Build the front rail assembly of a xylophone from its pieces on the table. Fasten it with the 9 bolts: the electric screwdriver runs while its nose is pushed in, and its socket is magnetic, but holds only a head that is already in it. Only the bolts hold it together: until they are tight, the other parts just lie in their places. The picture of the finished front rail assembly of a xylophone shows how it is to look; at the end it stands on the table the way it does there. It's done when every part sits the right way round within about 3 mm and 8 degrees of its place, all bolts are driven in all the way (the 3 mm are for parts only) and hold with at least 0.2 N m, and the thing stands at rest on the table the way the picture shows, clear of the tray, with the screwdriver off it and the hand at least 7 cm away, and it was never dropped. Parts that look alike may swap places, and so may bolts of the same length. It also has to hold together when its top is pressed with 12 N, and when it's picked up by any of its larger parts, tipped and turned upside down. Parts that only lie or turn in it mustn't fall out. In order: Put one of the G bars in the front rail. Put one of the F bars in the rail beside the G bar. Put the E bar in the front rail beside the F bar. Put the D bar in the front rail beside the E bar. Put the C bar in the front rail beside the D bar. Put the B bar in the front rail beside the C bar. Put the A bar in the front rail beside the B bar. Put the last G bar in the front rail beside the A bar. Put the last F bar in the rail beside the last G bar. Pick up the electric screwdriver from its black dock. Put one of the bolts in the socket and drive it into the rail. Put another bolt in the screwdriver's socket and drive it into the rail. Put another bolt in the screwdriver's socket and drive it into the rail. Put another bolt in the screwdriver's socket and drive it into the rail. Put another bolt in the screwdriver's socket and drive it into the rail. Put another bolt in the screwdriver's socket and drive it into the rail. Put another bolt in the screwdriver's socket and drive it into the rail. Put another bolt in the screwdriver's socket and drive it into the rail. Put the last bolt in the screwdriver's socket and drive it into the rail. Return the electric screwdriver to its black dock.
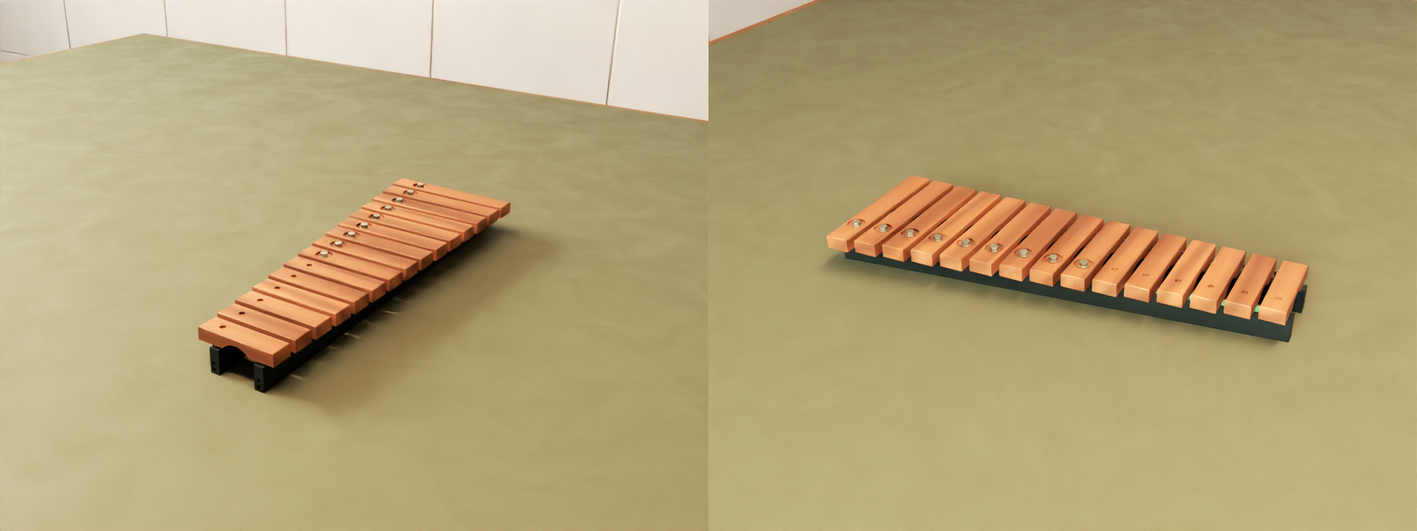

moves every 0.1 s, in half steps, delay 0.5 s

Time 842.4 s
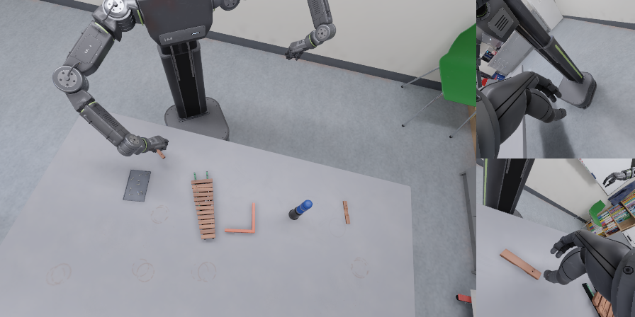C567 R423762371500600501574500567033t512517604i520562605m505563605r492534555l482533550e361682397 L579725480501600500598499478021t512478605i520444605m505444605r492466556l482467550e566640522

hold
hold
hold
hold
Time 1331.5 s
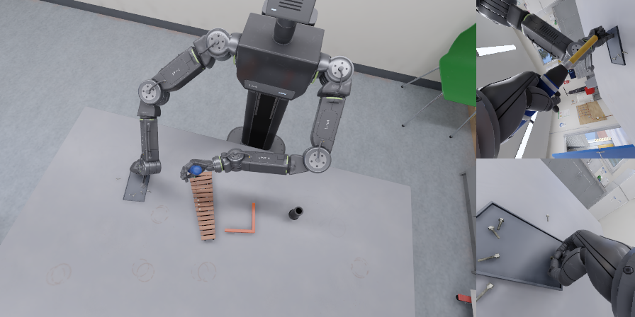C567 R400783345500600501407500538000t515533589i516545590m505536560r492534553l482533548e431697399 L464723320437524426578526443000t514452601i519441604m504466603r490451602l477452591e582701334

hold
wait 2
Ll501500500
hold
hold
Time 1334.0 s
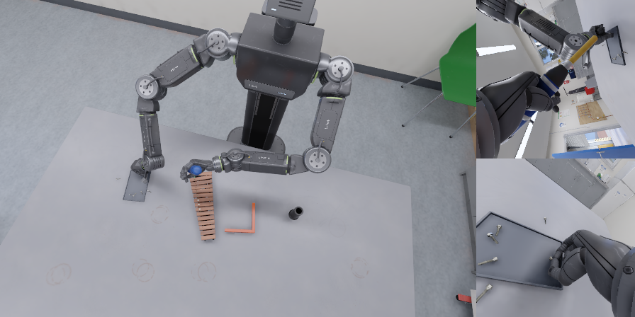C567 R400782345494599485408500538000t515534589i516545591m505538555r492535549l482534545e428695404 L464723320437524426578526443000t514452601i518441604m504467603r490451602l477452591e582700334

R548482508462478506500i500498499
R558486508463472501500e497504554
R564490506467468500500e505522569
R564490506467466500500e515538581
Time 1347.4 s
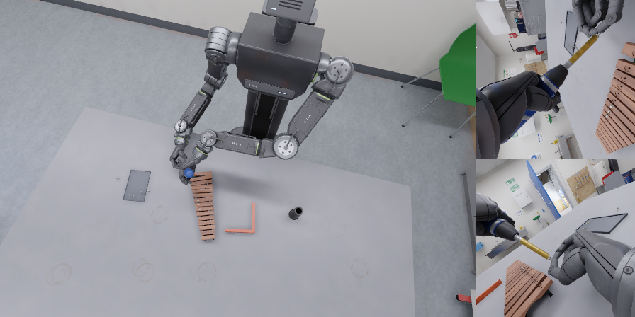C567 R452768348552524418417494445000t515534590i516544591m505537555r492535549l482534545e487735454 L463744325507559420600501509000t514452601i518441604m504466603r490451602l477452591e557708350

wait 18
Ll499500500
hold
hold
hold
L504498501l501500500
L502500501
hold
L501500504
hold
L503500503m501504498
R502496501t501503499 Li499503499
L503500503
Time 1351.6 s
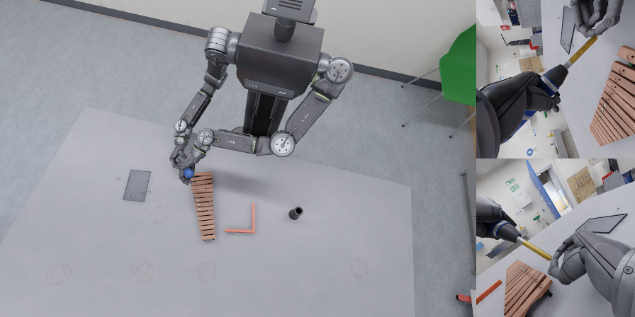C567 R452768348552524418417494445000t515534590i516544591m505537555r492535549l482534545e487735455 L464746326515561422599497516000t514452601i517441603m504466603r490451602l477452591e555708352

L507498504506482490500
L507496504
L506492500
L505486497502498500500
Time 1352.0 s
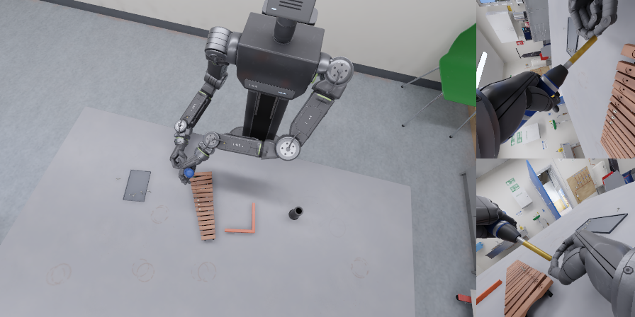C567 R452768348552524418417494445000t515534591i516544591m505537555r492535549l482534545e487735455 L462745325498557418600505501000t514452601i517441603m504466603r490451602l477452591e560709349

L505484497
L505488497
Li501503500
hold
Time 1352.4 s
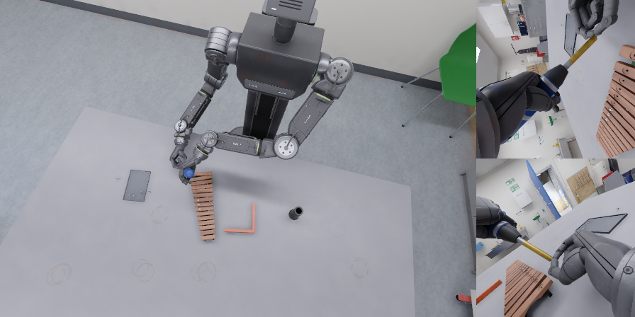C567 R452768348552524418417494445000t515534590i516544591m505537555r492535549l482534545e487735455 L463746325505559419600501507000t514452601i517441603m504466603r490451602l477452591e557709351

hold
hold
hold
hold
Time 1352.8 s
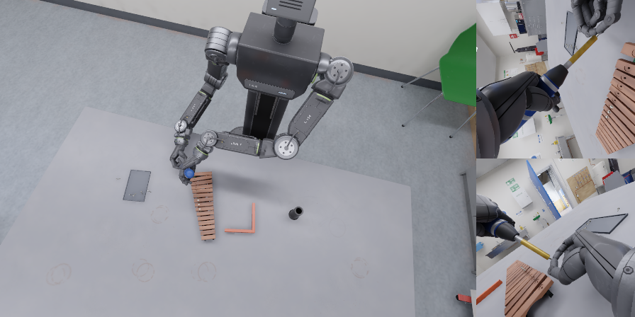C567 R452768348552524418417494445000t515534591i516544591m505537555r492535549l482534545e487735455 L463744325506559420600501508000t514452601i517441603m504466603r490451602l477452591e558708350

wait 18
Ll501501499
hold
hold
Ll500501500
hold
Lt500488494m501505497
hold
hold
hold
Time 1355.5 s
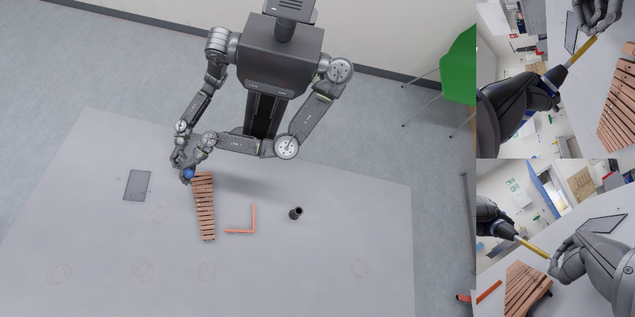C567 R452768348552524418417494445000t515534591i516545591m505537555r492535549l482534545e487735455 L463744324506559420600501508000t514452601i518441603m504466603r490451602l477453590e558708350

Lm501504498
hold
hold
Rt500505497
Ri501497499
hold
Lm501505497
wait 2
Lm501504498
hold
Lt499488494
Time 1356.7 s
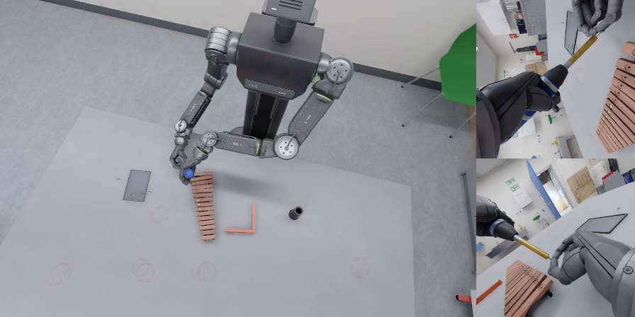C567 R452768348552524418417494445000t515534591i516545592m505537555r492535549l482534545e487735455 L463744324506559420600501508000t514452601i518441603m504466603r490451602l477453590e558708350

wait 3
Ll500499500
hold
hold
Ll500501500
hold
hold
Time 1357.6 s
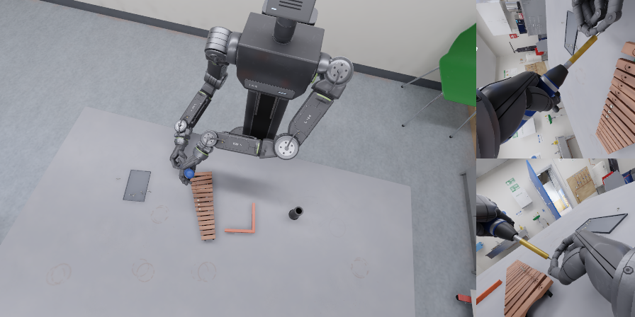C567 R452768348552524418417494445000t515534591i516545592m505537555r492535549l482534545e487735455 L463744324506559420600501508000t514452601i518441603m504467603r490451602l477453590e558708350

hold
hold
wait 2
Ll501500500
hold
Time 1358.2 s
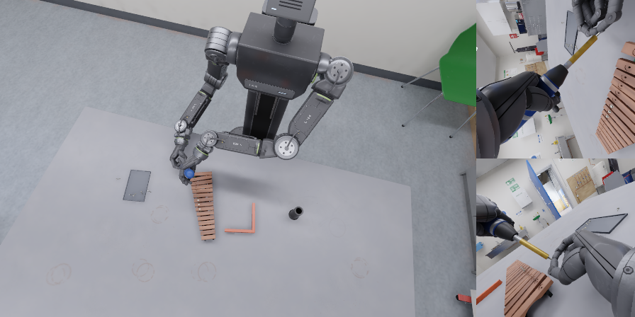C567 R452768348552524418417494445000t515534591i516545592m505537555r492535549l482534545e487735455 L463744324506559420600501508000t514452601i518441603m504467603r490451602l477452590e558708350

hold
hold
Ll500501500
Lt500488494
Lm501505497
hold
Ll500499500
Lm501504498
hold
Ll500501500
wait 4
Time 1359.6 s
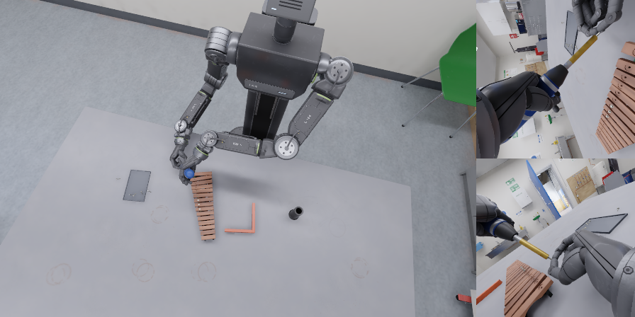C567 R452768348552524418417494445000t515534591i516545592m505537555r492535549l482534545e487735455 L463744324506559420600501508000t514452601i518441603m504467602r490451602l477452591e558708350

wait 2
Ll501500500
hold
Rt501504497 Lt499488494
Rt500502499i500498499
R502500501t500499500i500501500
hold
Rt500498500i500502500
Rt500497500i500503500 Ll500501500
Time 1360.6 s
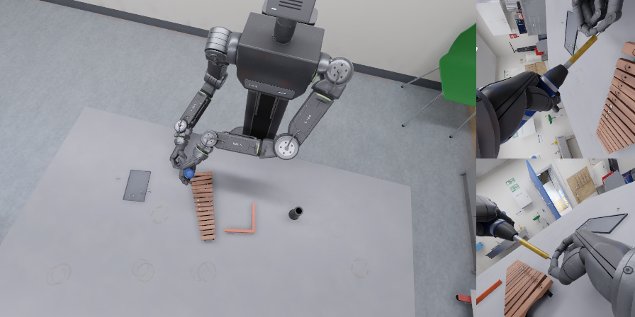C567 R452768348552524418417494445000t515534591i516545592m505537555r492535549l482534545e487735455 L464744324506559420600501508000t514452601i518441603m504467602r490451602l477452591e558708350

Rm500499503r500500502l500500501
Ri499502500m500500505 Lt500488494
Rm500499506
Rt500497500i499502500r500500502l500500501
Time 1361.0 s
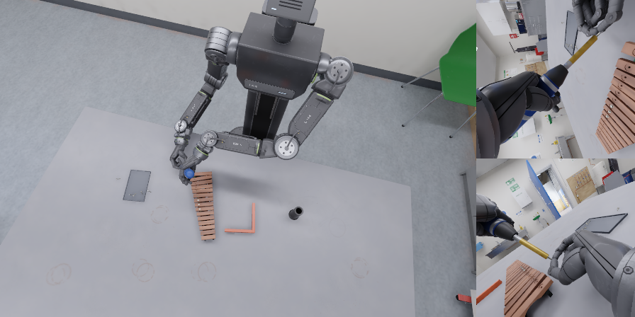C567 R452768348552524418417494445000t515534591i516545592m505537555r492535549l482534545e487735454 L464744324506559420600501508000t514452601i518441603m504467602r490451602l477452591e558708350

Rm500500503l500500501
Rl500500501
Rr500500502l500500501
Rl500500501 L504492501i499503500
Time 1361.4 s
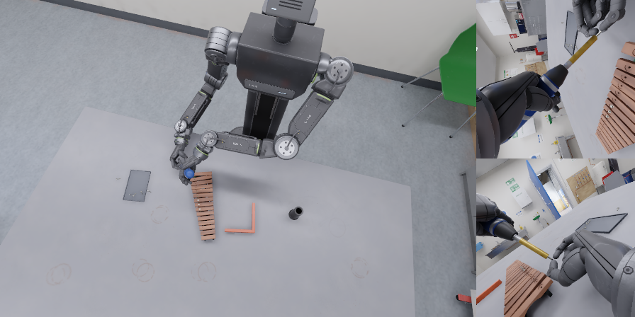C567 R452768348552524418417494445000t515531591i516548592m505537557r492535551l482534545e487735454 L463744324506559420600501508000t514452601i518441603m504467602r490451602l477452591e558708350

R501498504l500500501e489496505 L506484499
R496500509r500499502l500499503 L508470492
R490504519e479492516 L513454484498502500500
R472496522497506505500e479492516 L514428482494508500500l499500500
R451482517494516510500e482494511 L513402484489514497500
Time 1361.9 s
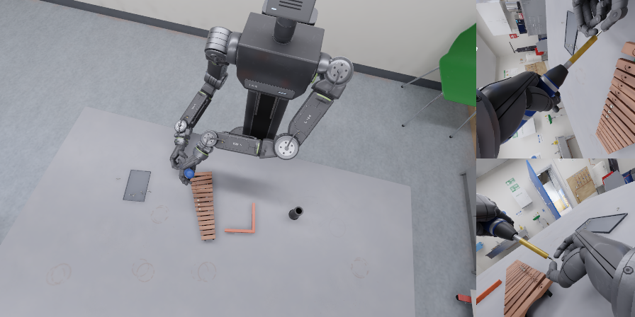C567 R452768348552524418417494445002t515528591i515550592m505537562r492535553l482534547e487735454 L463744324506559420600501508000t514452601i518441603m504467602r490451602l477452591e558708350

R430468510493526514500 L511386487484520496500
R416458503494534518500i500501500 L507378488480522495500e519440452
R409458501497540519500 L508380482476526496500l501500500
R405460500499542519500 L505388478474528494500e522426451
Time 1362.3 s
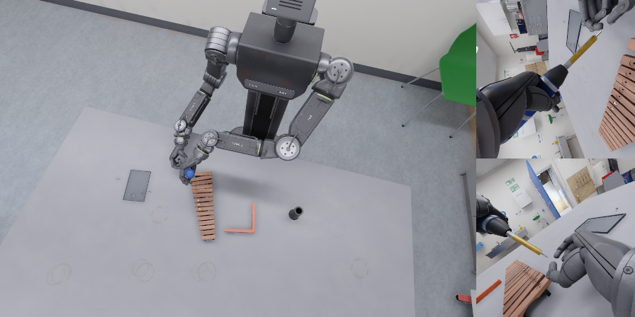C567 R451769349552524418417494445003t515528591i515550592m505537562r492534555l482533549e485734456 L464740323506559420600501508000t514452601i517441604m504467602r490451602l477452591e559707348

R404468504506544515500 L506412474474530494500t499488494
R403474506513544511500 L506442474474532494500m501504498e534442462
R407482509520540505500 L506482474472534495500
R414490510527534499500 L506520474472534495500
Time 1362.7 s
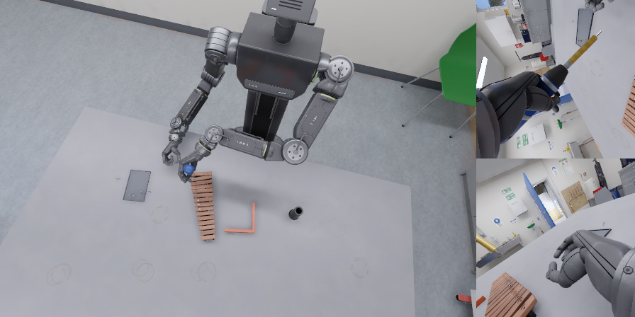C567 R440765351540525412411486456003t515528591i515550592m505537562r492534555l482533550e484734457 L466723320498552415600499497000t514452601i517441604m504467603r490451602l476452591e563699341

R433498511533524493500 L506560474472532495500
R453506508538514488500 L506594476474532494500
R479514505540500486500 L507614478476530494500
R500516500539488484500 L507622478478528493500
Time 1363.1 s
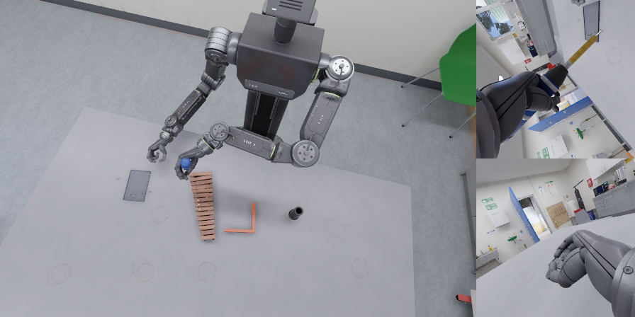C567 R422759351515530406405478478003t515528591i515551592m505537562r492534556l482533550e483735453 L466707316484538409598494480000t514452601i517441604m504467603r490451602l477452591e568688333

R517510496535478483500 L506612484482522494500
R530504494531470484500 L506592490489514497500
R538496494525464485500 L506568499e498540523
R546490492521460486500 L504548501
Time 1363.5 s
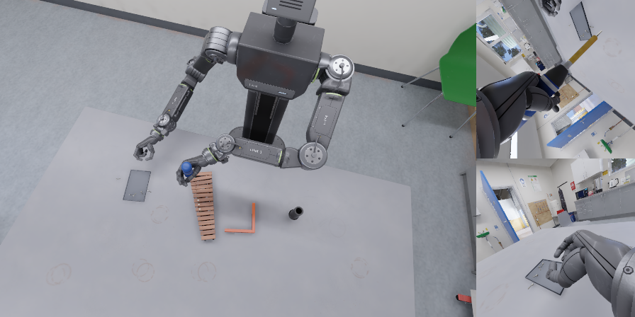C567 R409759352501543410402482490003t515528591i515551592m505537562r492534556l482533550e462726459 L465711311469525408593487466000t514452601i517441604m504466603r490451602l477452591e574690331

R549484491515458488500 L504528501
R554480492512456489500 L502512501
R550478495508458490500
R543478497504462493500 L503498503
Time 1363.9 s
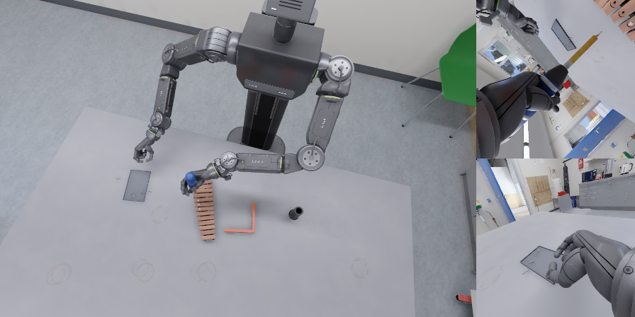C567 R410762352514563423402496478003t515528591i515551592m505537562r492534556l482533550e440709459 L465732307456514411586478454000t514452601i517441604m504466603r490451602l477452591e577701336

R531482498501472496500
hold
hold
hold
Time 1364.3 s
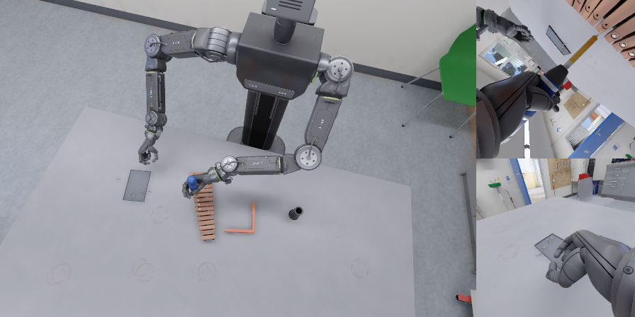C567 R419761351536568436410506456003t515528591i515551592m505537562r492534556l482533550e428694454 L465739307455513412585478453000t514452601i517441604m504466603r490451602l477452591e576705338

hold
R502496501500500500500
hold
hold
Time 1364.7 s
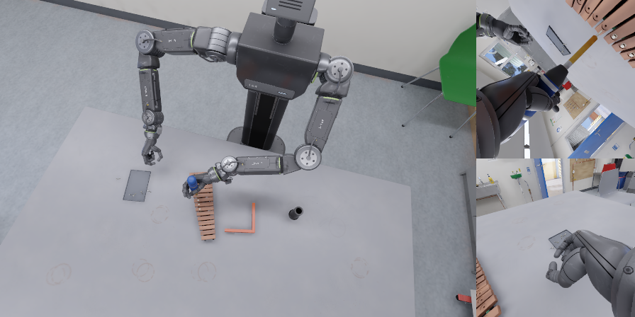C567 R424759350548568445419510442003t515528591i515551592m505537562r492534556l482533550e424686451 L466739307455513412585478453000t514452601i517441604m504466603r490451602l477452591e576705338

hold
hold
hold
Li501503499
hold
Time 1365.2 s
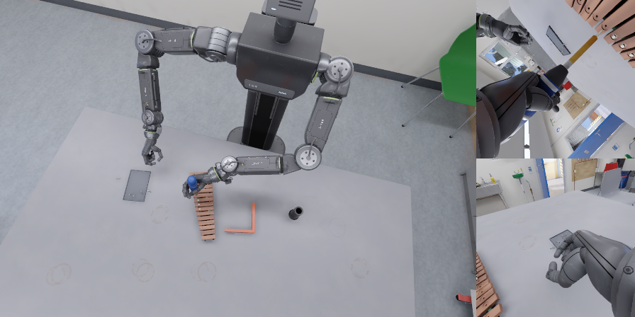C567 R425758350549568446420510441003t515528591i515551592m505537562r492534556l482533550e424686451 L466739307455513412585478453000t514452601i517441604m504466603r490451602l477452591e576705338

hold
hold
Li500502500
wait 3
Li500503500
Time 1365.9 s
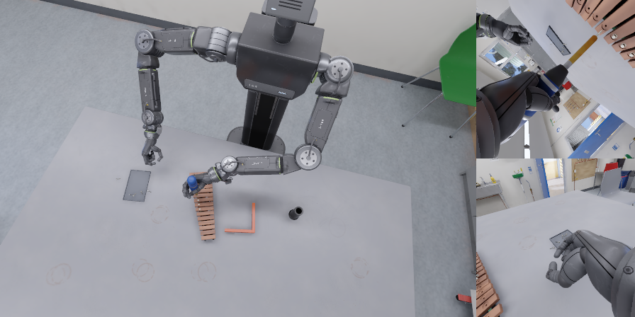C567 R425758350549568446420510441003t515528591i515551592m505537562r492534556l482533550e424686450 L466739307455513412585478453000t514452601i518441603m504466603r490451602l477452591e576705338

hold
hold
hold
hold
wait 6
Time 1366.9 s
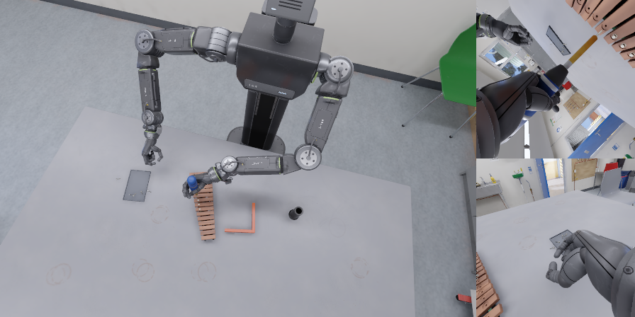C567 R425758350549568446420510441003t515528591i515551592m505537562r492534556l482533550e424686450 L466739307455513412585478453000t514452601i518441604m504466603r490451602l477452591e576705338

hold
hold
hold
hold
hold
Lt500488494
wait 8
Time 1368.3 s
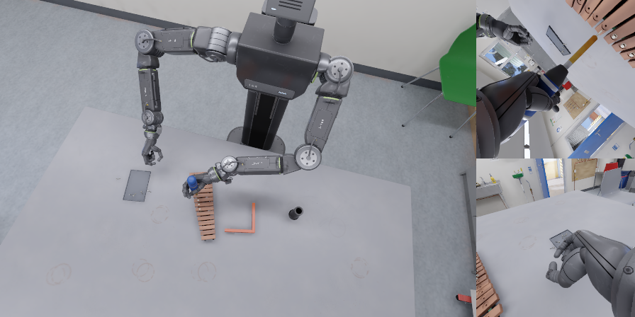C567 R425758350549568446420510441003t515528591i515551592m505537562r492534556l482533550e424686450 L466739307455513412585478453000t514452601i518441604m504466603r490451602l477452591e576705338

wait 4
L503498503
L503502503
L505504503
L505504503500500498500
L505504503l501501500
L503504503
L503504503502500500500
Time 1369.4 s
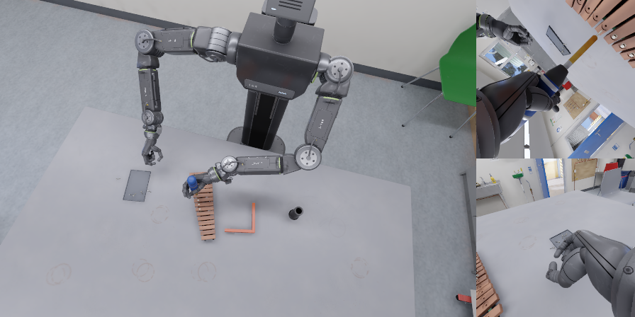C567 R425758350549568446420510441003t515528591i515551592m505537562r492534556l482533550e424686450 L466739307455513412585478453000t514452601i518441604m504466603r490451602l477452591e576705338

L502504501
hold
hold
hold
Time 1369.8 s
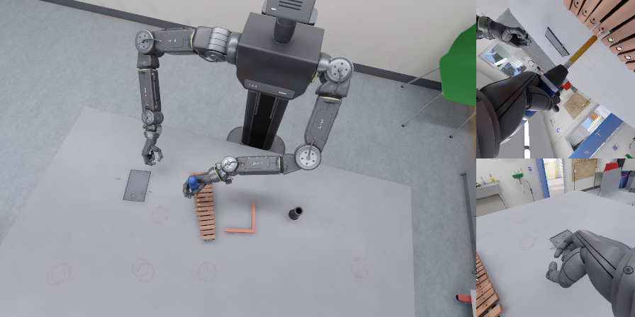C567 R425758350549568446420510441003t515528591i515551592m505537562r492534556l482533550e424686450 L466741308455513412585477453000t514452601i518441604m504466603r490451602l477452591e576706339

hold
hold
hold
hold
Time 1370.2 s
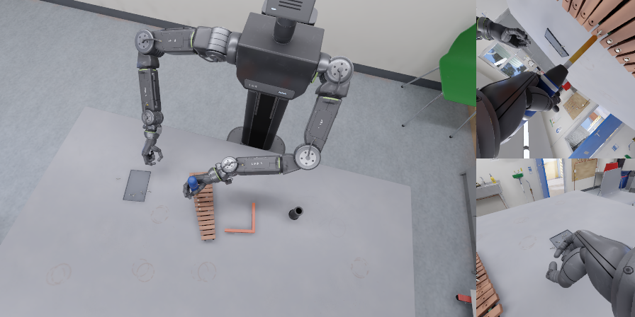C567 R425758350549568446420510441003t515528591i515551592m505537562r492534556l482533550e424686450 L466742308455514412585477453000t514452601i518441604m504466603r490451602l477452591e576706339

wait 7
Ll499500500
hold
L502498501
hold
L502500501
Ll501500500
hold
hold
Ll501501499
hold
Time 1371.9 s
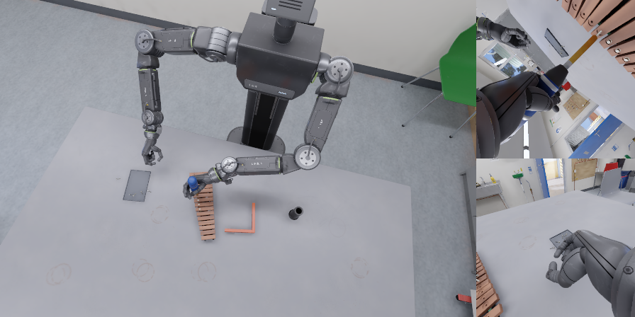C567 R425758350549568446420510441003t515528591i515551592m505537562r492534556l482533550e424686450 L466742308455514412585477453000t514452601i518441604m504466603r490451602l476452591e576706339

hold
Ll500501500
hold
hold
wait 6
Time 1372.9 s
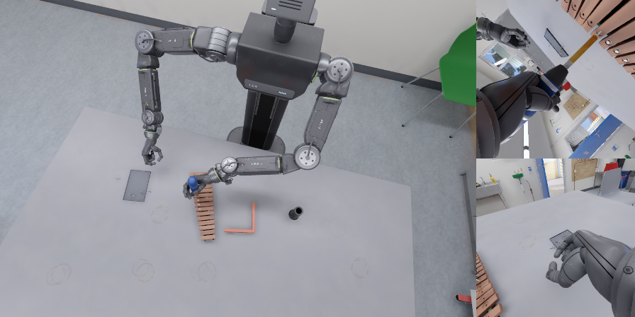C567 R425758350549568446420510441003t515528591i515551592m505537562r492534556l482533550e424686450 L466742308455514412585477453000t514452601i518441604m504466603r490451602l477452590e576707340

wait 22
L502500501
hold
L502502501
L502502501
L502504501
L504502501
L504502501
hold
hold
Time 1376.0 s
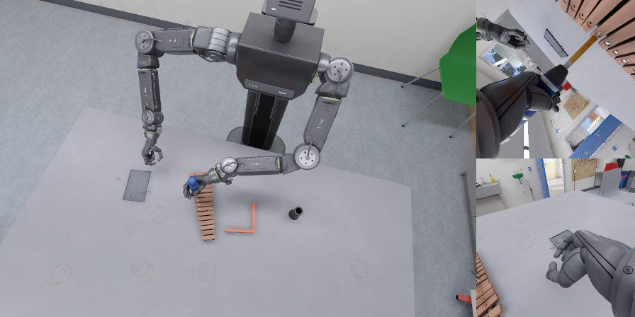C567 R425758350549568446420510441003t515528591i515551592m505537562r492534556l482533550e424686450 L466743308455514412585477453000t514452601i518441604m504466603r490451602l477453590e576707340

L502498501
hold
hold
hold
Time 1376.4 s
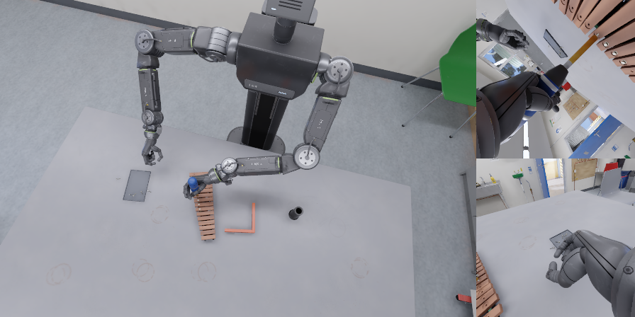C567 R425758350549568446420510441003t515528591i515551592m505537562r492534556l482533550e424686450 L466744307455514412585477453000t514452601i518441604m504466603r490451602l477453590e576708340

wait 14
Lm501505497
hold
hold
Lm501504498
hold
hold
hold
Lm501505497
hold
hold
Lm501504498
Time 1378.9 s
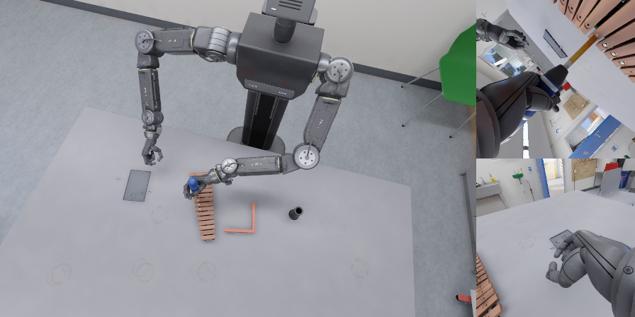C567 R425758350549568446420510441003t515528591i515551592m505537562r492534556l482533550e424686450 L466744307455514412585477453000t514452601i518441604m504467602r490451602l477453590e576708340

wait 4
Lm501505497
hold
hold
Lm501504498
hold
hold
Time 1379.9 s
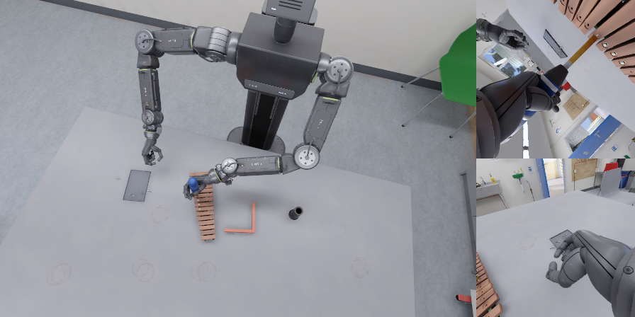C567 R425758350549568446420510441003t515528591i515551592m505537562r492534556l482533550e424686450 L466744307455514412585477453000t514452601i518441604m504467603r490451602l477453590e576708340

hold
L502500501
L502504501
hold
L503506503
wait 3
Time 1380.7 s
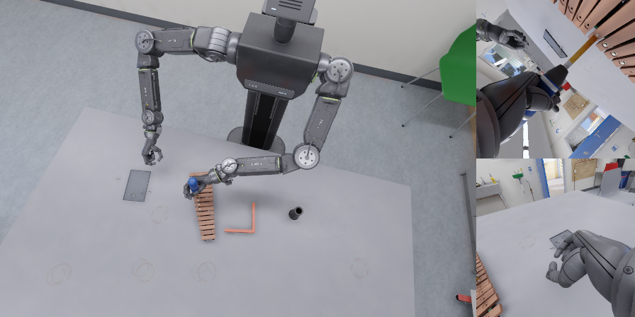C567 R425758350549568446420510441003t515528591i515551592m505537562r492534556l482533550e424686450 L466744307455514412585477453000t514452601i518441604m504467602r490451602l477453590e576708341

hold
L502502501
hold
hold
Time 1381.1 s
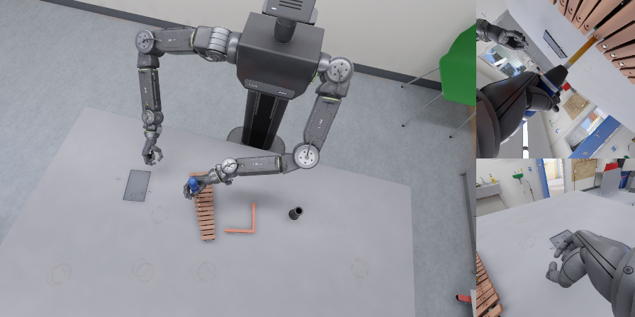C567 R425758350549568446420510441003t515528591i515551592m505537562r492534556l482533550e424686450 L466744308455514412585477453000t514452601i518441604m504467602r490451602l477453590e576708341

hold
hold
L503504503
hold
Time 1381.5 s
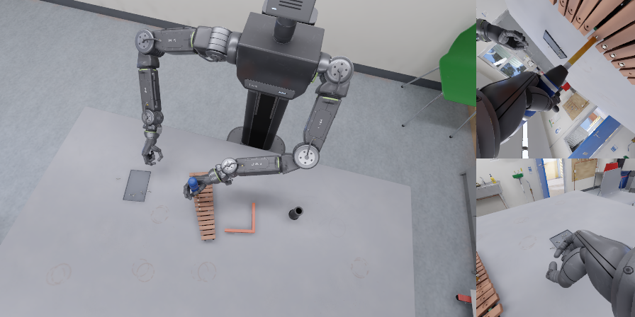C567 R425758350549568446420510441003t515528591i515551592m505537562r492534556l482533550e424686450 L466745308455514412585477453000t514452601i518441604m504467602r490451602l477453590e576708341

hold
hold
hold
L504504501
